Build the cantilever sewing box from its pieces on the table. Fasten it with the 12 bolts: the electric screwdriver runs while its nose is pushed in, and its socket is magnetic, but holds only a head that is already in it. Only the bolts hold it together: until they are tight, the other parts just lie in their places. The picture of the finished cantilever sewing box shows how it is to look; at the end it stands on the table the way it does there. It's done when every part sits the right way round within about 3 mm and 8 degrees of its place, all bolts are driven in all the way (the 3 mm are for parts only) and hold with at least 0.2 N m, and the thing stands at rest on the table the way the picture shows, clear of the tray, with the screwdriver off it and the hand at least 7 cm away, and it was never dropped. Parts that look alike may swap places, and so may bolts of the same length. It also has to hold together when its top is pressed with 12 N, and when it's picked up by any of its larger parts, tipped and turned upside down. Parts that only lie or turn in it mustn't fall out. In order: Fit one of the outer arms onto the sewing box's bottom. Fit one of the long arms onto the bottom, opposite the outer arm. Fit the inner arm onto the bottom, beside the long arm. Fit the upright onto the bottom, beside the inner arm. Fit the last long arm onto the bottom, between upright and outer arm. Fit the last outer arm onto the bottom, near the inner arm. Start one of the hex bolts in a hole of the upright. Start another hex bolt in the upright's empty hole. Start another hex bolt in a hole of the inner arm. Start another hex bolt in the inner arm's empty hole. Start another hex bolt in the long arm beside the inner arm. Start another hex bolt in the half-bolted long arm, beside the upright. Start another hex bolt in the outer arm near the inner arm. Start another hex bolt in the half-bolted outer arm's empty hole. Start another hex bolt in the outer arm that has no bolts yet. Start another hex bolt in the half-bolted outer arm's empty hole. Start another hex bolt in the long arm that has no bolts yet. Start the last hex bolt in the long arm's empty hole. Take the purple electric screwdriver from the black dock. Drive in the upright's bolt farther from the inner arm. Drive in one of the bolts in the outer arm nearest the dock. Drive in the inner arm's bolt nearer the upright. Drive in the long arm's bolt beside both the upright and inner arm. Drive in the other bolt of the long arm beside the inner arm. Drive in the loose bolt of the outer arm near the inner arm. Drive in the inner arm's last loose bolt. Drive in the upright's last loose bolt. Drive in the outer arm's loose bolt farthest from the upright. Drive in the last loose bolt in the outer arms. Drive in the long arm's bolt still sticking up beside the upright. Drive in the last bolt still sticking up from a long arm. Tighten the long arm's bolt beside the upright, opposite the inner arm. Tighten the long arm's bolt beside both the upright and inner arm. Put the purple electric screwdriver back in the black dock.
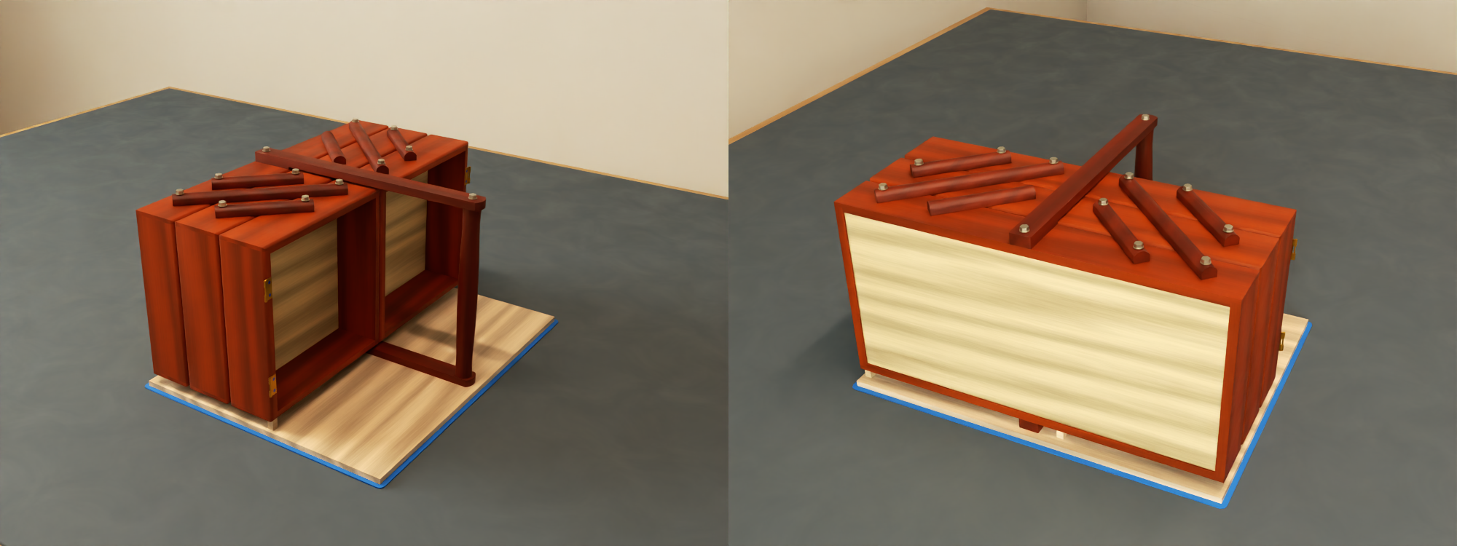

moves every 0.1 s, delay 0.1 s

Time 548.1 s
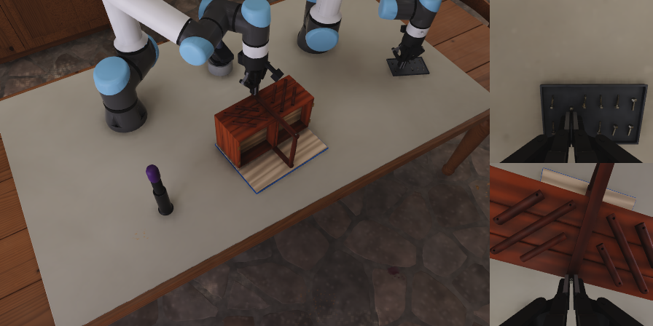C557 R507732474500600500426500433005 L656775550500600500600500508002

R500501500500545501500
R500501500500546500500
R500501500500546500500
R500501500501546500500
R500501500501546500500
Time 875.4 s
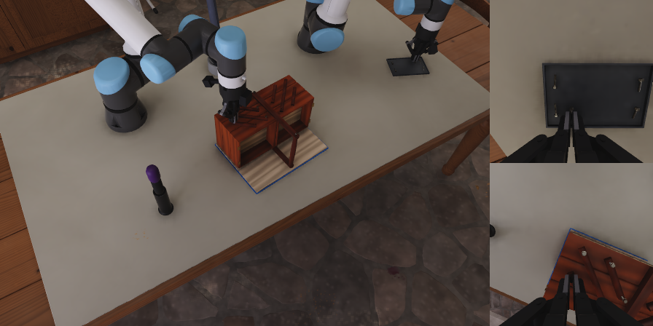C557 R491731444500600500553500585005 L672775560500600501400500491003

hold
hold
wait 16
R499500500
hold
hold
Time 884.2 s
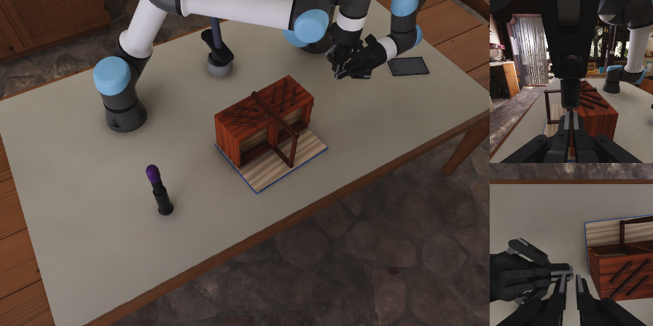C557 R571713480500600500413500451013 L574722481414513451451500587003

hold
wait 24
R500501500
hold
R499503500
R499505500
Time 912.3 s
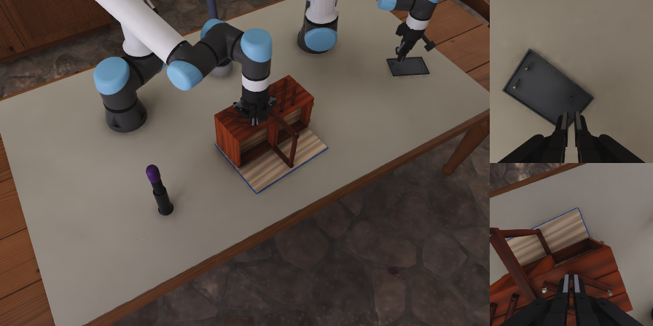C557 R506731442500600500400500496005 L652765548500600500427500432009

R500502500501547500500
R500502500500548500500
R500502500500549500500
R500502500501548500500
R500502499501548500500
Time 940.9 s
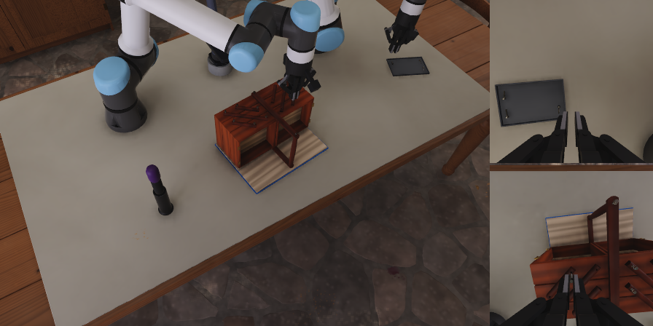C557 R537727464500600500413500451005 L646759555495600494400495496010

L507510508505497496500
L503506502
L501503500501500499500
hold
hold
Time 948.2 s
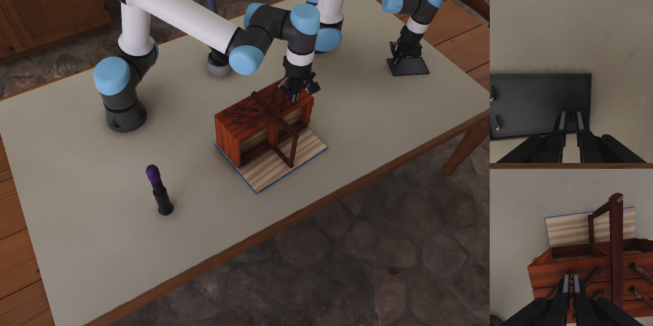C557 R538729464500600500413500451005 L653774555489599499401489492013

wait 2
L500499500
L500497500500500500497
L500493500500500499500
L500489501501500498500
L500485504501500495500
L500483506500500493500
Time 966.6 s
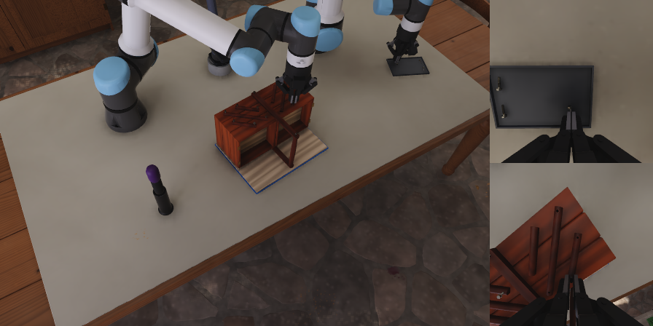C557 R538731464499600500600501498005 L653774558500600500400500492000

R500501500500491500500 L500497500
R500501500500486500500 L500494500
R500501500500482500500 L500491500
R500501500500480500500 L501485500
R500502500500480500500 L501481500500500500514
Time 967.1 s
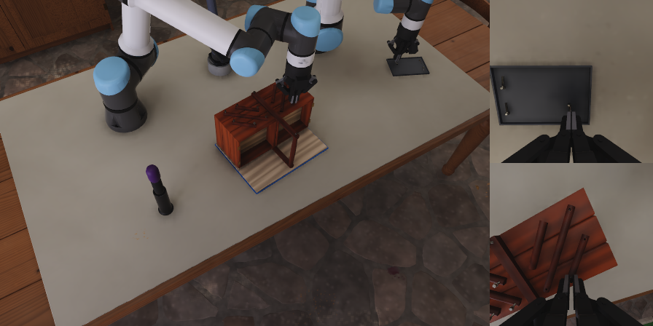C557 R538731464499600500597501526005 L653770558500600500400500492000

R500502500500480500500 L500481499500500500510
R500502500500480500500 L500485499
R500502500500480499500 L500488500
R500502500500480499500 L500492500
R500502500500480500500
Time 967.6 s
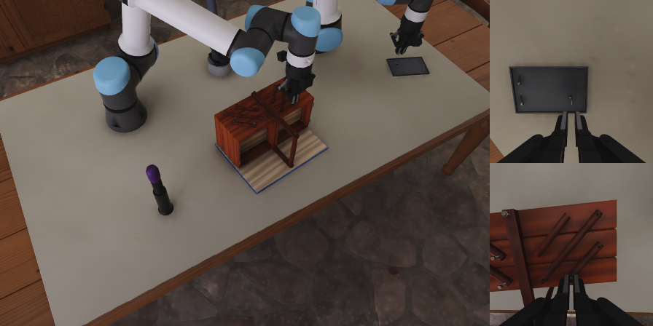C557 R538731464500600500580500560005 L653762557500600500400500492010

R501502500500480500500 L500501500
R500502500500480500500
R500502500500483500500
R500502500500495500500
R500502500500510500500
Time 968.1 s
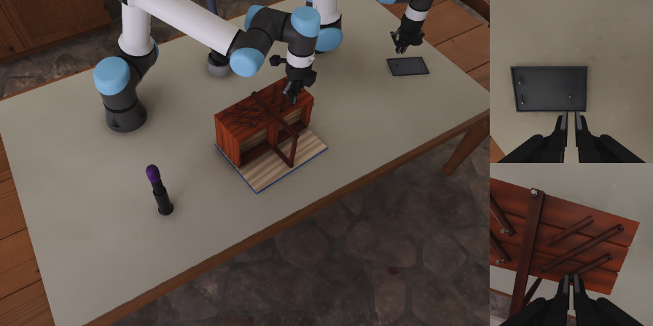C557 R538731464499600500559500580005 L653763557500600500400500492010

R500502500500528500500
R500502500500541500500
R500502500500546500500
R500502500500547500500
R500502499501547500500
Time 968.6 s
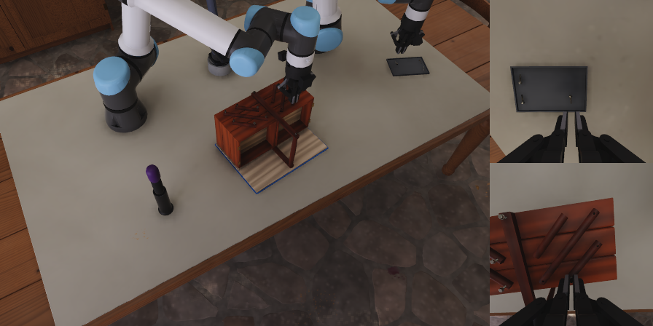C557 R538731464500600500595500530005 L653763557500600500400500492010

R500502499501547500500
R500502500500548500500
R500502500500548501500
R500502500500548501500
R500502500501548500500
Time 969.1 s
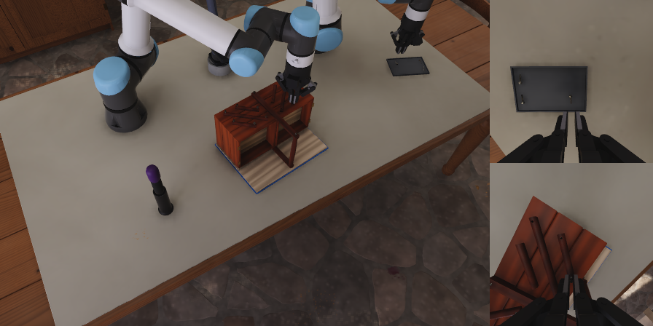C557 R538731464500600500579500439005 L653763557500600500400500492010

R500502500500547500500
R500502500501547500500
R500502500501547500500
R500502500501548500500
R500502500500548501500
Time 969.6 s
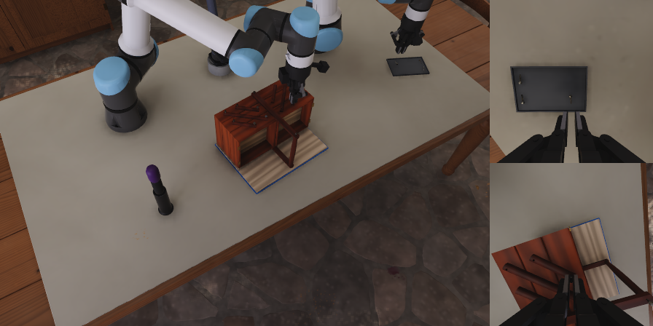C557 R538731464500600500513500401005 L653763557500600500400500492010

R500502500500548500500
R500502500500547500500
R500502500501548500500
R500502500501547500500
R500502500501548500500
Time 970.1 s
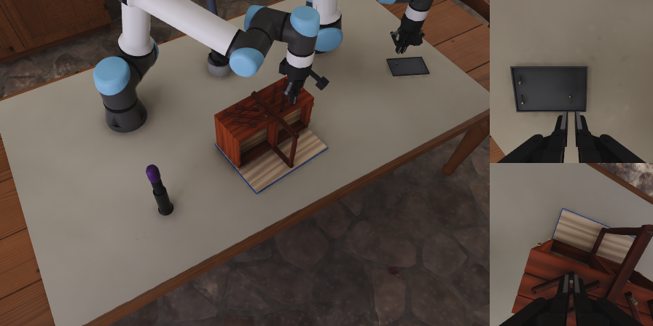C557 R538731464500600500425500433005 L653763557500600500400500492010

R500502500500547500500
R500502500500548500500
R500502500500548500500
R500502500501548500500
R500502500501547500500
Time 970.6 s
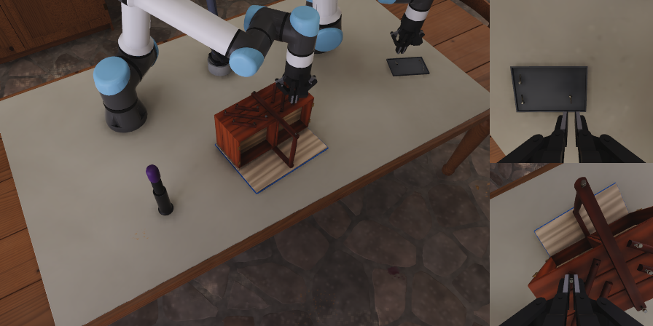C557 R538731464500600500401500514005 L653763557500600500400500492010

R501502500500548500500
R501502500500548500500
R500502500501548500500
R500502500501548500500
R500502500500548500500
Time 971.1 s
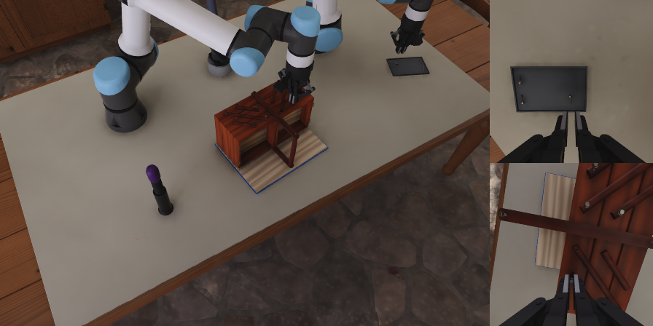C557 R538731464500600500441500581005 L653763557500600500400500492010

R500502500500547500500
R500502500500545500500
R500502500500537500500
R500501500500527500500
R500501500500514500500
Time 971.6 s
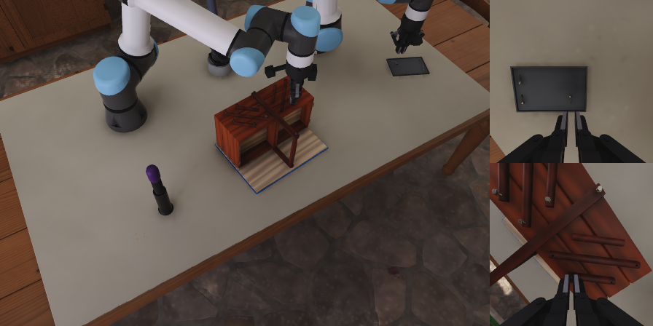C557 R538731464499600500517501599005 L653763557500600500400500492010

R500500500
R500499500
R501498500
hold
hold
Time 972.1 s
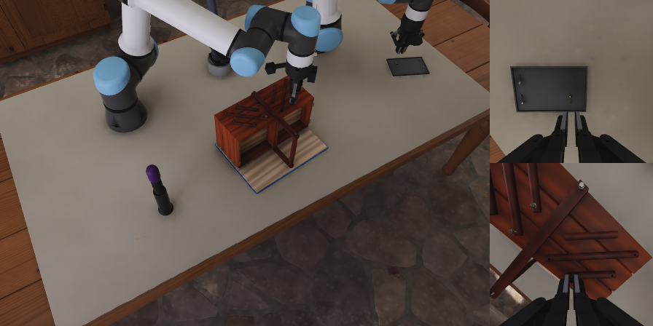C557 R538731464499600500521501598005 L653763557500600500400500492010

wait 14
L500501500
L500503500
L500506500
L501511500
L501517500
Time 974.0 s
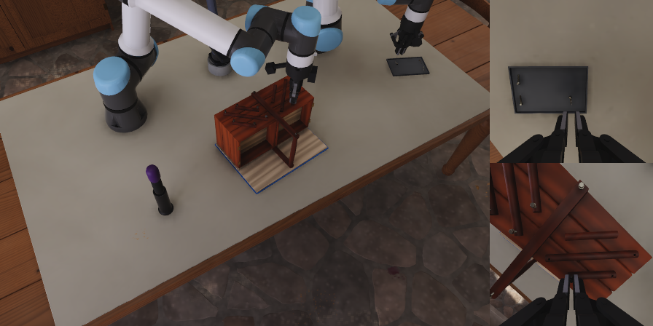C557 R538731464499600500521501598005 L653765557500600500400500492010

L500520501
L500519501
L500515500
L500510500
L501506500
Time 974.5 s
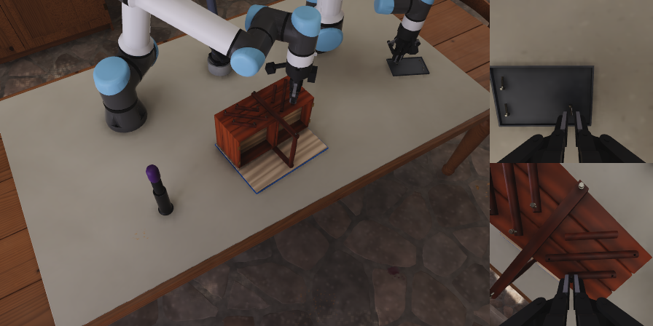C557 R538731464499600500521501598005 L653775558499600500400499492010

L500504500
L500502500
L500501500
hold
L500500500500500500497
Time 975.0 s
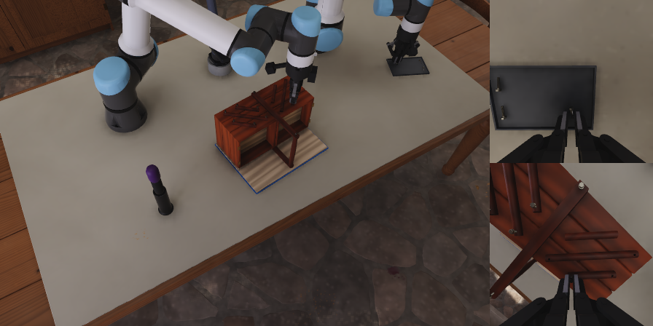C557 R538731464499600500521501598005 L653775558500600500400500492010

hold
hold
hold
hold
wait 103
R500498500500500499514
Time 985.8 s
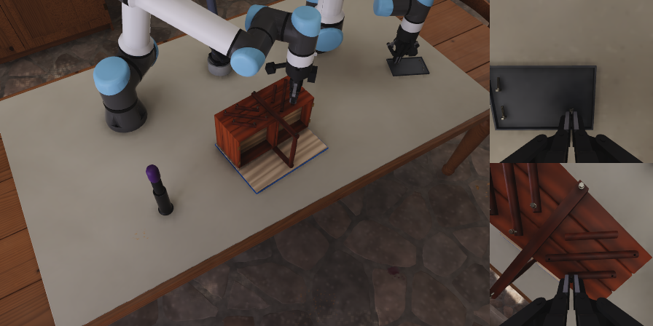C557 R538731464499600500521501598005 L653775558500600500400500492003

R500498500500500499507
hold
hold
R500500500
R500498500 L499498500
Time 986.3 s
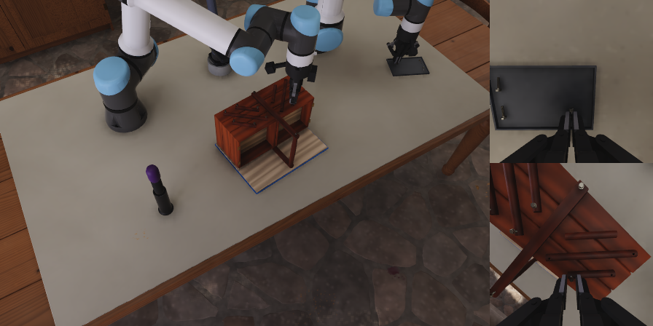C557 R538731464500600500521500598013 L653775558500600500400500492003

R500496500 L499494500
R501493500 L499489499
R501489500500498500500 L498483497499501501500
R504486502500492500500 L492479492496503502500
R508485504500486500500 L486476486493505504500
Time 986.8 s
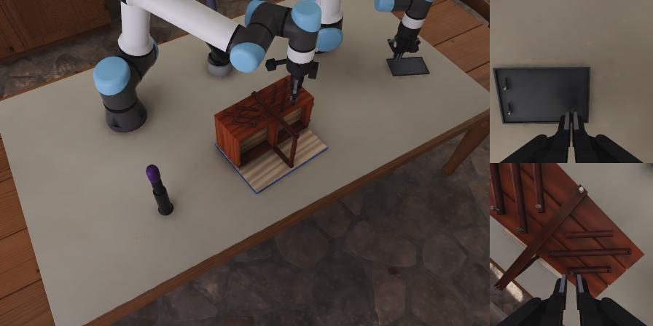C557 R539726464500600499516500599013 L651768556499600498400499494003

R512486505500478501500 L479477479490507506500
R515487507500470501500 L473478472486509508500
R518489509500463500500 L468479467484511509500
R521490510500458500500 L465480465482512510500
R522490510500457500500 L463481465482512510500
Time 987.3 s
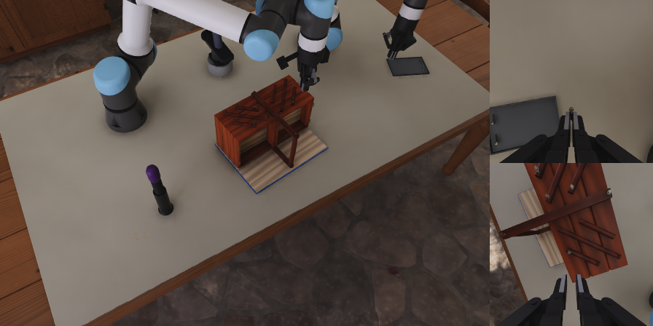C557 R549719469499600499451500587013 L634756539481594473402485516003

R521492510500458500500 L464482465482512510500
R522491511500456500500 L464480464481513511500
R522491510500457500500 L465480465481513511500
R522491510500457500500 L464481465481512511500
R522491511500456500500 L464481465481512511500
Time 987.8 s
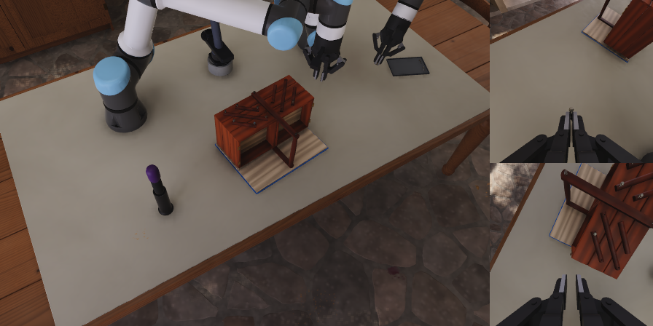C557 R559714474499600499405500531013 L616746522459579453411478541003

R521492510500458500500 L464481465481512510500
R521492510500459500500 L463480464481513511500
R518495509500465500500 L464480465481512511500
R515499508501471500500 L464480466481512511500
R511503505501478499500 L464480466481512510500
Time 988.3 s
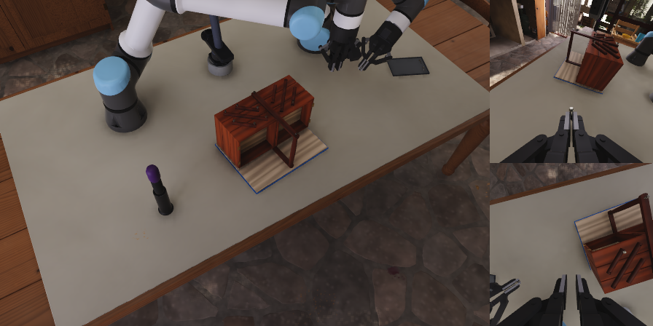C557 R570711479499600499409499459013 L595735502433549444429482568003

R507505503500486499500 L465480465481512510500
R503505502500493500500 L465480465481512511500
R501504501 L467481467482511510500
L471484472485510509500
L477487478487508508500
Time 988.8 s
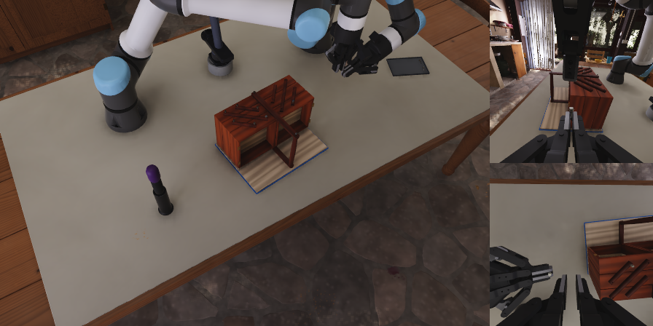C557 R572713480499600499413499450013 L578725486417523449446494584003

L485492485491505506500
L491496491494503504500
L496498496
L499499498
hold
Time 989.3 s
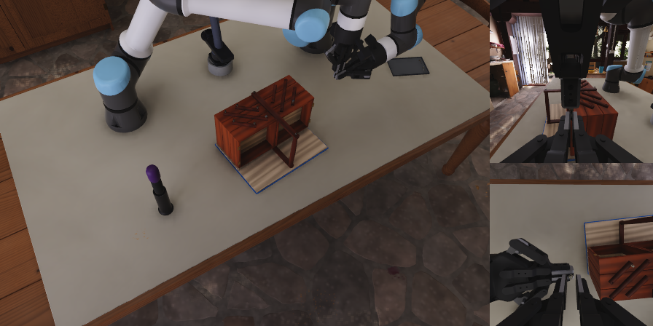C557 R571713480499600500413499450013 L574723481414513451451499587003

hold
hold
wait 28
R500501500
R500502500
R500504500
